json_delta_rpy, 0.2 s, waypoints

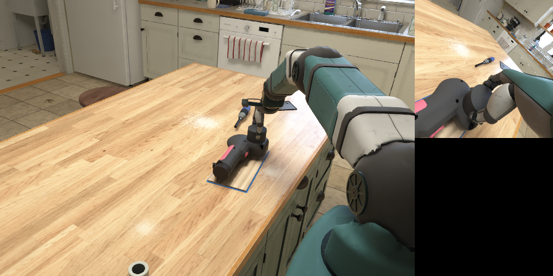R 466 -667 94, 5 2 -100, 43 -90 1, 52, tips 15 13 125, 24 80 125, 6 81 125. Base. Camera 104 389 653, 41 -78 -47, -87 -49 4

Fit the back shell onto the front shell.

{"arm": {"position": {"x": 0.8, "y": 1.8, "z": -0.1}, "rotation": {"roll": 0.1, "pitch": 0.0, "yaw": 0.2}, "grip": 0.39, "thumb": {"thumb_x": 0.5, "thumb_y": 13.5, "thumb_z": -2.0}, "index": {"index_x": -0.5, "index_y": -7.0, "index_z": -1.0}, "middle": {"middle_x": -0.2, "middle_y": -8.5, "middle_z": -2.0}}}
